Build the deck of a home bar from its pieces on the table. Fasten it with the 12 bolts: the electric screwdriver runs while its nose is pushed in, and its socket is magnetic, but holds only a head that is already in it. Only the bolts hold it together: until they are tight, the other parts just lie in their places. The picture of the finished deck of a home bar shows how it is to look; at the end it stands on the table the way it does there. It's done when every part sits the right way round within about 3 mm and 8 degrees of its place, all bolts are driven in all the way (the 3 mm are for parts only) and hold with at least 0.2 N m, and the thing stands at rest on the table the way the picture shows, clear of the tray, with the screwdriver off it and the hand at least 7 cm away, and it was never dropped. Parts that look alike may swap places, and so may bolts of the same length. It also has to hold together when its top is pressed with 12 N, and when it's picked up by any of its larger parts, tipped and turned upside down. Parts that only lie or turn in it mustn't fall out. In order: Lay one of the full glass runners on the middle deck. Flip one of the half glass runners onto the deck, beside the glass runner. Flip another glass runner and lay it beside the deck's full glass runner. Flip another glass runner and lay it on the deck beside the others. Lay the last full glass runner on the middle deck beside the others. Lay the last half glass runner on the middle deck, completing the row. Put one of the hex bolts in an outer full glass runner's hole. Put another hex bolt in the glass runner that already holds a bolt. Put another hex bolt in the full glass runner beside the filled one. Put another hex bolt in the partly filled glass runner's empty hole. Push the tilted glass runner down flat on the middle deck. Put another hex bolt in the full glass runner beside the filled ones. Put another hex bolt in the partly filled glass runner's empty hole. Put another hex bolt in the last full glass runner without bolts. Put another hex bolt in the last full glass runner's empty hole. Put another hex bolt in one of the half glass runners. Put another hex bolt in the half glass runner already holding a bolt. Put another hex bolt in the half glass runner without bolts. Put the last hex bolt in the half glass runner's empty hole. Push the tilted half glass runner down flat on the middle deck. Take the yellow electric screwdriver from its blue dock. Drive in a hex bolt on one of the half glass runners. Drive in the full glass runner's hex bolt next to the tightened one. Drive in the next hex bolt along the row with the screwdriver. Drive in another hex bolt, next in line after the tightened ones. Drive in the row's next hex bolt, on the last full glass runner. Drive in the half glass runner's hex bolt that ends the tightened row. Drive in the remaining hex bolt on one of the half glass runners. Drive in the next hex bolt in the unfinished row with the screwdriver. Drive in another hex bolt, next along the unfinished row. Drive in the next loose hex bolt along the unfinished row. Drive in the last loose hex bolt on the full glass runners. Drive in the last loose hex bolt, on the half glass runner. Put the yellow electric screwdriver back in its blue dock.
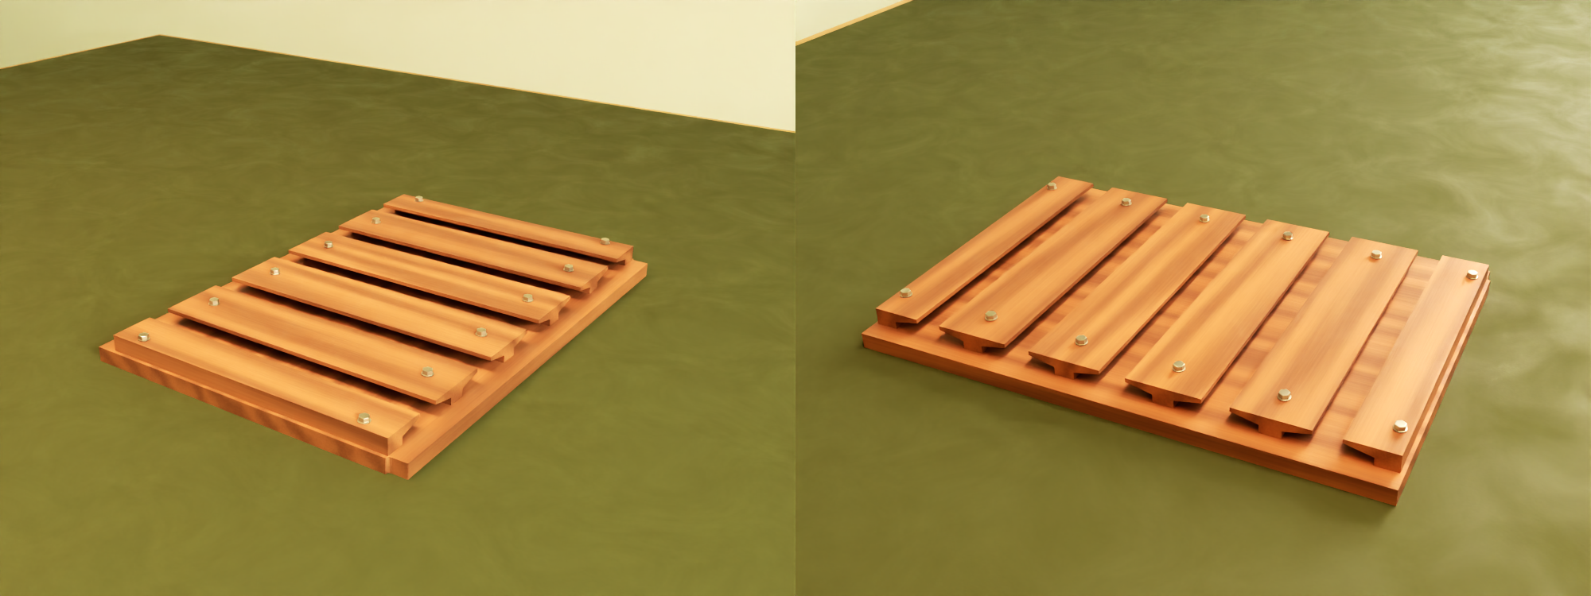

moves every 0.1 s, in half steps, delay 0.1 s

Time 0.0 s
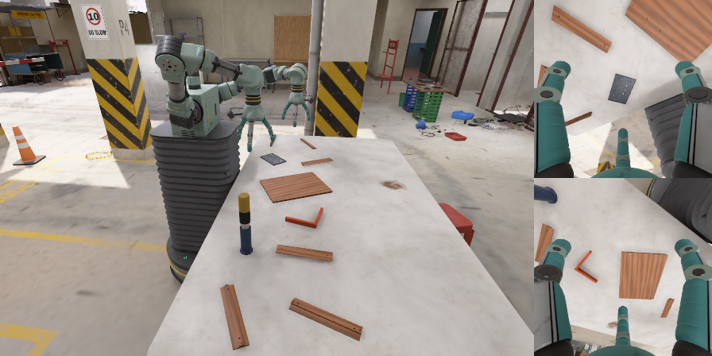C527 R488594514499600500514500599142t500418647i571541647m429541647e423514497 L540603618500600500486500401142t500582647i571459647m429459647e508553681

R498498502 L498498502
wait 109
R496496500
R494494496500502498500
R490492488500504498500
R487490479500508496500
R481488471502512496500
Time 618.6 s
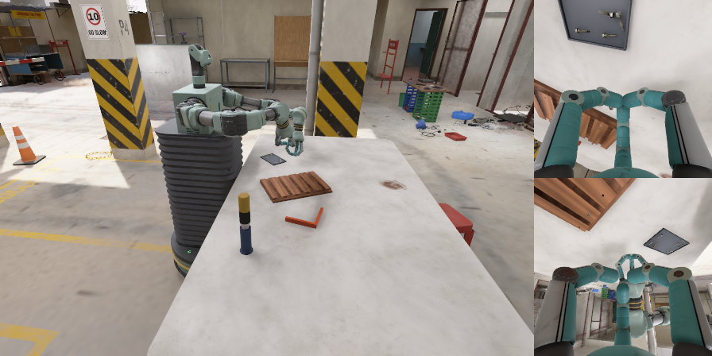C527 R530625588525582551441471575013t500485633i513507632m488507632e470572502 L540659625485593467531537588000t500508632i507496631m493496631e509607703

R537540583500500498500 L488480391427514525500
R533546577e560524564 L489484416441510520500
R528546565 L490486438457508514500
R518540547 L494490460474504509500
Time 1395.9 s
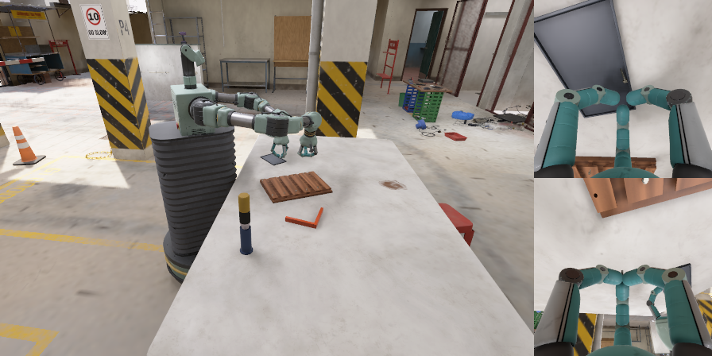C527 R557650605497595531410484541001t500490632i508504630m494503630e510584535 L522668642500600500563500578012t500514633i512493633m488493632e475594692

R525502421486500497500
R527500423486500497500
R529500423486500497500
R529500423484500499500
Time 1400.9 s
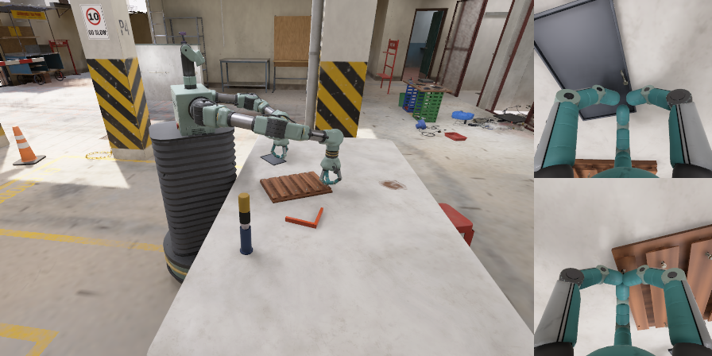C527 R577664552500600500410500544000t500491632i507504630m493503631e510587535 L522669642500600500563500578012t500514633i512493633m488493632e474594692

Rt500502499i496498497
hold
Rt500502499i498499500m503499498
R496496502
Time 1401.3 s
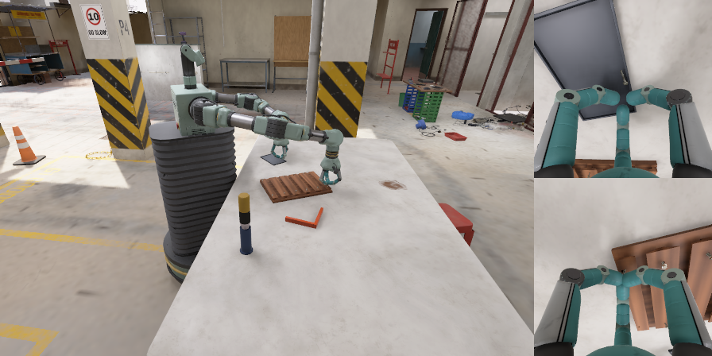C527 R577665552500600500410500544000t500492632i506503630m494503631e510587535 L522669642500600500563500578012t500514633i512493633m488493632e474594692

Ri498499500
hold
Rt500501500i499500500m501499500
Rt500499500i501500500m499500500
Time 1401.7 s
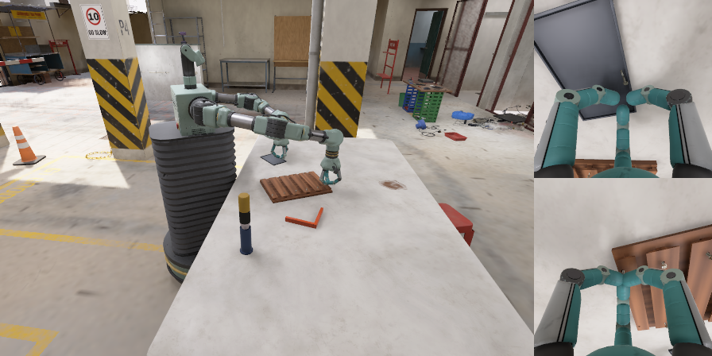C527 R577664552500600500410500544000t500492631i506503631m494504631e510587535 L522669642500600500563500578012t500514633i512493633m488493632e474594692

Rt500499500
hold
Rt500498500i502501500m498501500
Rt500498500m498501500
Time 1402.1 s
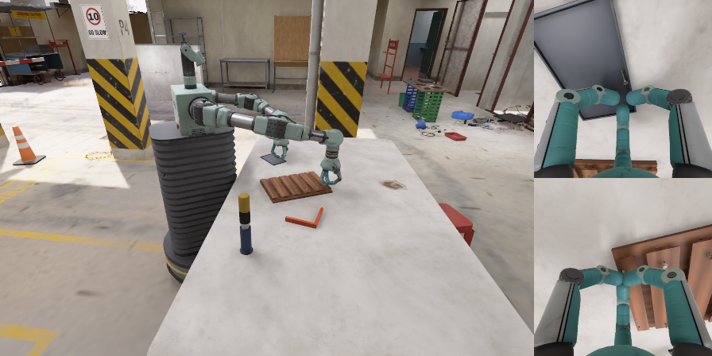C527 R577665552500600500410500544000t500491631i507504631m493504631e510587535 L522669642500600500563500578012t500514633i512493633m488493632e474594692

Rt500498501i502501501m498501501
Rt500496501i504503501m496502501
Rt500496501i504503502m495503502
Rt500496500i504502501m496502501
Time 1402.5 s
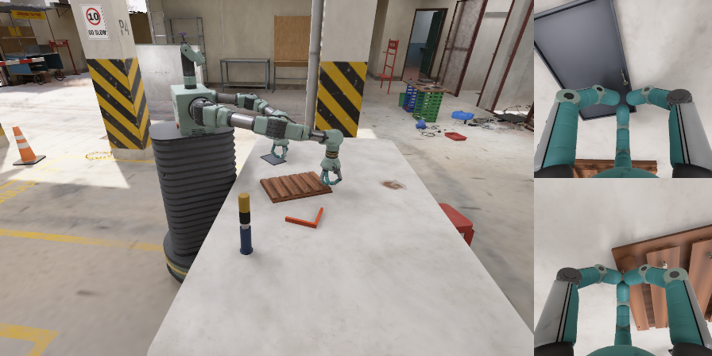C527 R577665552500600500410500544007t500488632i510506631m490505632e510587535 L522669642500600500563500578012t500514633i512493633m488493632e474594692

Rt500498500i502501501
hold
hold
hold
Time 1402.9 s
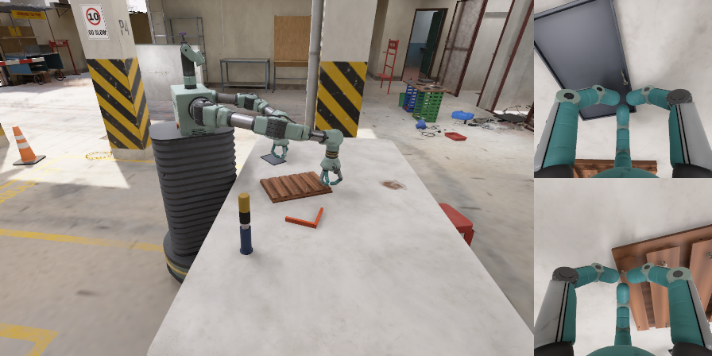C527 R577665552500600500410500544013t500485632i512507632m487507633e510587535 L522669642500600500563500578012t500514633i512493633m488493632e474594692

hold
hold
hold
hold
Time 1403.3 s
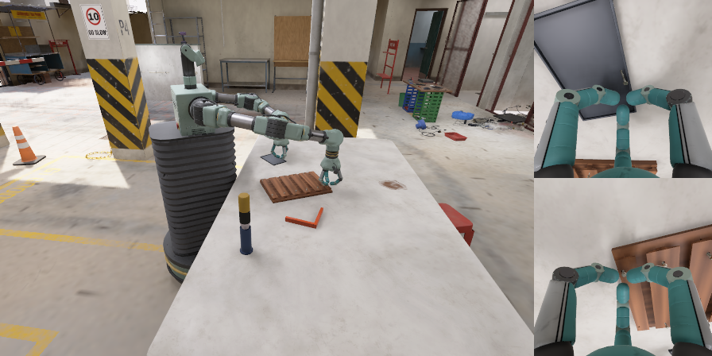C527 R577665552500600500410500544013t500485632i512507632m487507633e510587535 L522669642500600500563500578012t500514633i512493633m488493632e474594692

hold
hold
hold
hold
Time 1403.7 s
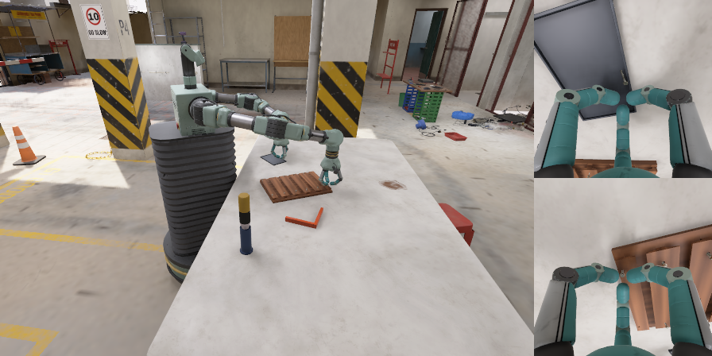C527 R577665552500600500410500544013t500485632i512507632m487507633e510587535 L522669642500600500563500578012t500514633i512493633m488493632e474594692

hold
hold
hold
hold
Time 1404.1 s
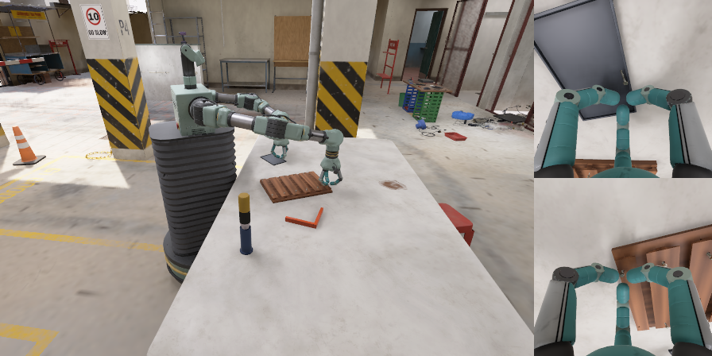C527 R577665552500600500410500544013t500485632i512507632m487507633e510587535 L522669642500600500563500578012t500514633i512493633m488493632e474594692

hold
hold
hold
hold
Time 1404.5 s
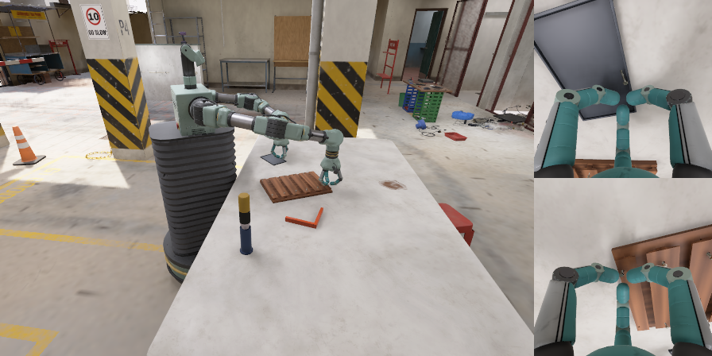C527 R577665552500600500410500544013t500485632i512507632m487507633e510587535 L522669642500600500563500578012t500514633i512493633m488493632e474594692

hold
hold
hold
hold
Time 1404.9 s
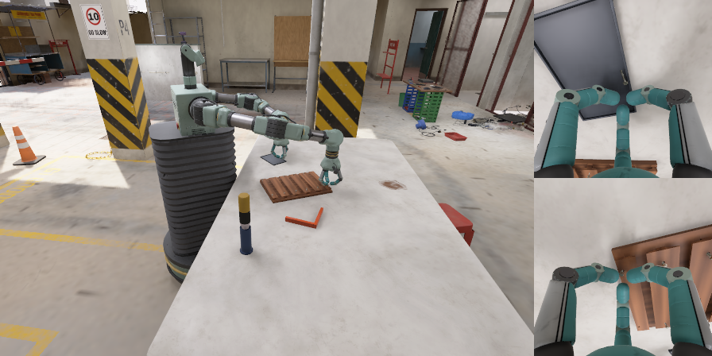C527 R577665552500600500410500544013t500485632i512507632m487507633e510587535 L522669642500600500563500578012t500514633i512493633m488493632e474594692

hold
hold
hold
hold
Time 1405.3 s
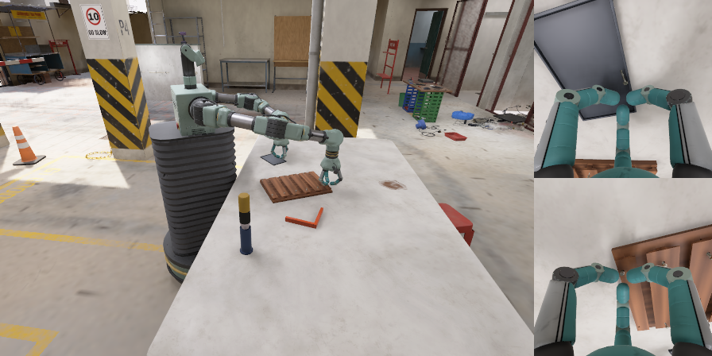C527 R577665552500600500410500544013t500485632i512507632m487507633e510587535 L522669642500600500563500578012t500514633i512493633m488493632e474594692

hold
hold
hold
hold
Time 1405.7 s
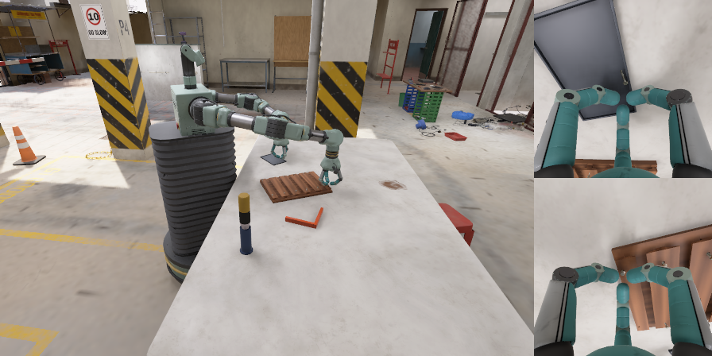C527 R577665552500600500410500544013t500485632i512507632m487507633e510587535 L522669642500600500563500578012t500514633i512493633m488493632e474594692

hold
hold
hold
hold
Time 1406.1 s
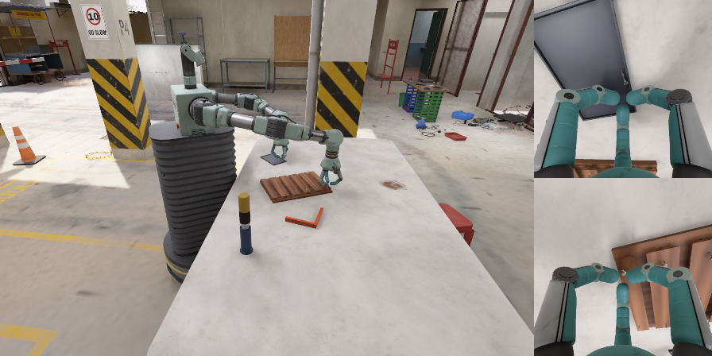C527 R577665552500600500410500544013t500485632i512507632m487507633e510587535 L522669642500600500563500578012t500514633i512493633m488493632e474594692

hold
hold
hold
hold
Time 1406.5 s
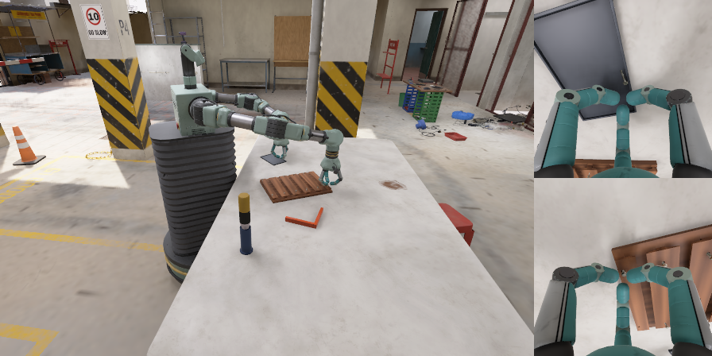C527 R577665552500600500410500544013t500485632i512507632m487507633e510587535 L522669642500600500563500578012t500514633i512493633m488493632e474594692

hold
hold
hold
hold
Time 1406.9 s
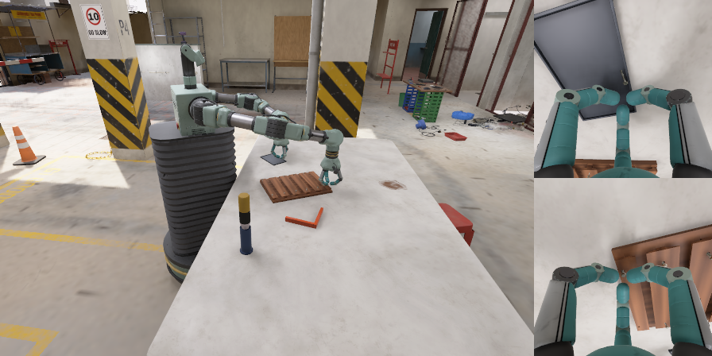C527 R577665552500600500410500544013t500485632i512507632m487507633e510587535 L522669642500600500563500578012t500514633i512493633m488493632e474594692

hold
hold
hold
hold
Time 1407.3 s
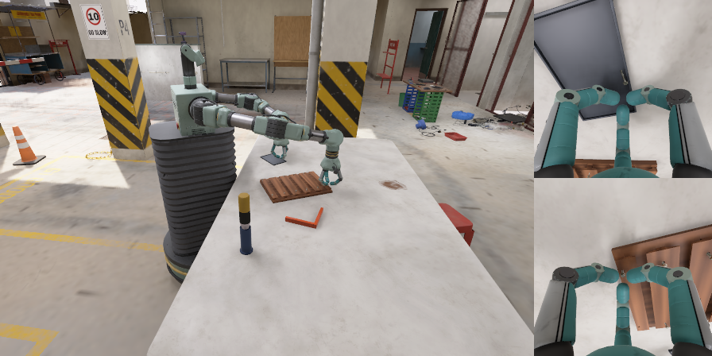C527 R577665552500600500410500544013t500485632i512507632m487507633e510587535 L522669642500600500563500578012t500514633i512493633m488493632e474594692

hold
hold
hold
hold
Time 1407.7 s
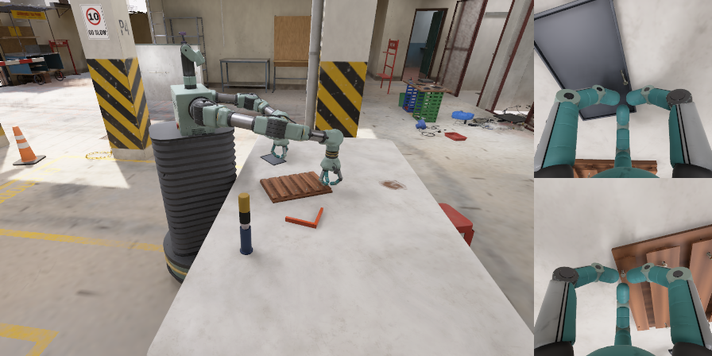C527 R577665552500600500410500544013t500485632i512507632m487507633e510587535 L522669642500600500563500578012t500514633i512493633m488493632e474594692

hold
hold
hold
hold
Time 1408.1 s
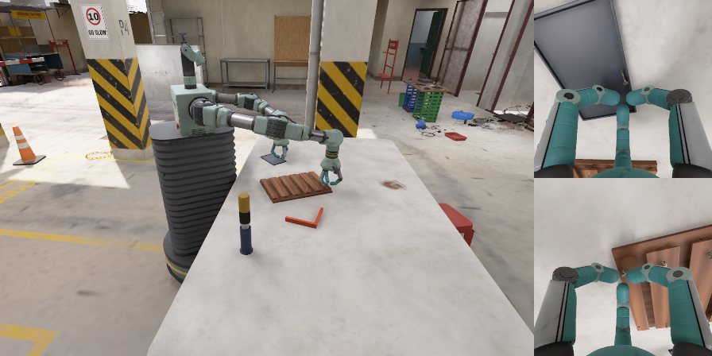C527 R577665552500600500410500544013t500485632i512507632m487507633e510587535 L522669642500600500563500578012t500514633i512493633m488493632e474594692

hold
hold
hold
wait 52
R496484500 L496498508500500494500
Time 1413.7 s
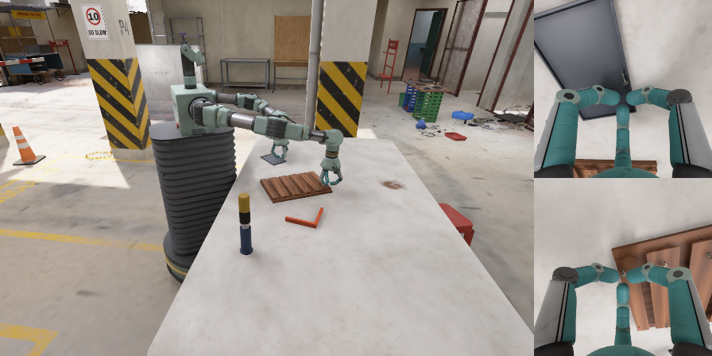C527 R577665552500600500410500544013t500485632i512507632m487507633e510587535 L522669642500600500563500578012t500514633i512493633m488493632e474594692

R496470500 L491498518498502488500
R496440500 L489500528499502480500
R496414500 L487500532497502476500
R496404500 L487504528497502480500
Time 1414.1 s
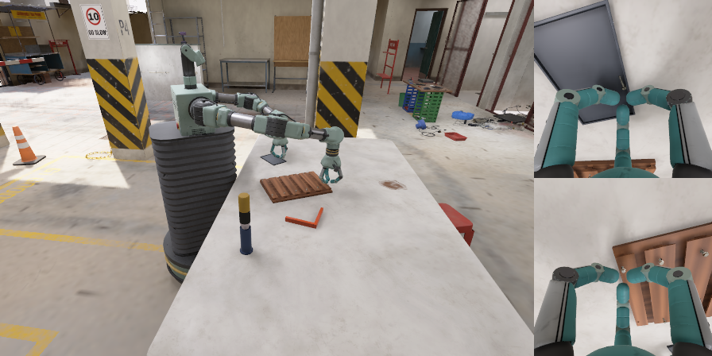C527 R577660552500600500410500544013t500485632i512507632m487507633e510585534 L522669644506600499563497577012t500514633i512493633m488493632e473594696

R494414500 L491510518
R494440500 L494514508
R496464500 L498514502
L498510500
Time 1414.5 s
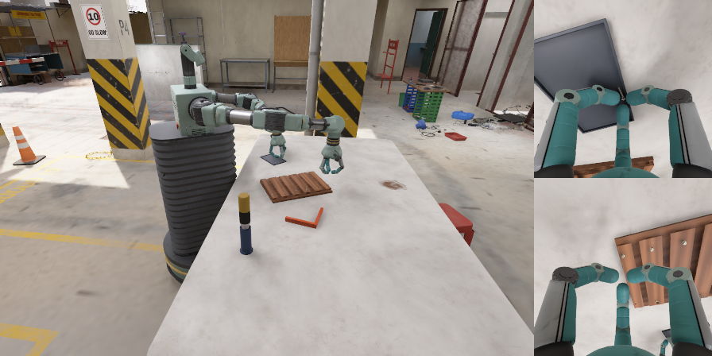C527 R577648552500600500410500544013t500485632i512507632m487507633e509579532 L521670647513599498564493577012t500514633i512493633m488493632e471596702

L498506500t500498500i498501500m501501500
L496504502t500499500i498501499m502501499
L496504502500496500500t500498499i496502497m504502498
L496502500500498500500t500497499i495503496m505503497
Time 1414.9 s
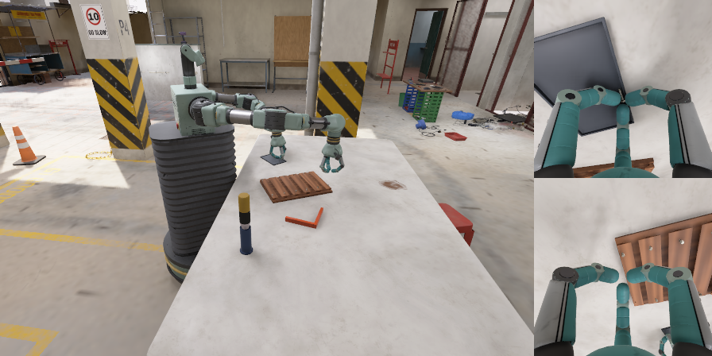C527 R577647551500600500410500544013t500485632i512507632m487507633e509578532 L521671647514599498564493577009t500512631i510494632m489494632e471597702

R496498500 L496502500500500500500
hold
L498500502500500500500t500499500i497502498m502501499
Li499501500m501501500
